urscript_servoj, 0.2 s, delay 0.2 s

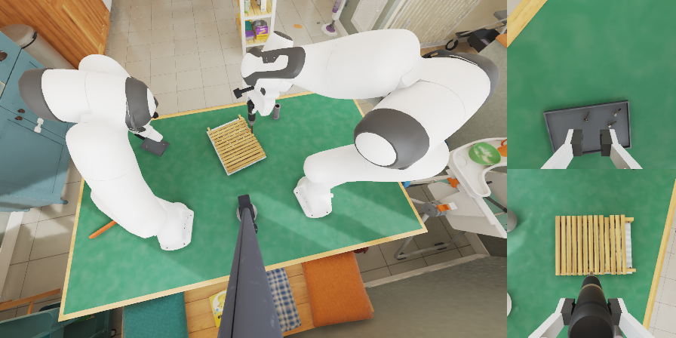R joints -1 -19 28 146 41 54 -105, 421 -112 286, -10 39 -91, 97 25 0, 36. L joints 43 27 -47 140 67 31 -105, 525 433 71, 12 -15 -98, -69 -72 3, 19. Camera -105 -11 887, 35 -7 -93, -21 -98 0
servoj([-0.0159, -0.3391, 0.4804, 2.5459, 0.7173, 0.9495, -1.8243]) # right
rq_move(141) # right
servoj([0.7454, 0.4754, -0.8256, 2.4353, 1.1692, 0.5456, -1.8386]) # left
rq_move(195) # left

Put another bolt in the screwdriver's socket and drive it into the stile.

servoj([-0.0161, -0.3409, 0.4788, 2.5442, 0.7167, 0.9538, -1.8251]) # right
rq_move(255) # right
servoj([0.6858, 0.5716, -0.7553, 2.3946, 1.3077, 0.5316, -1.9707]) # left
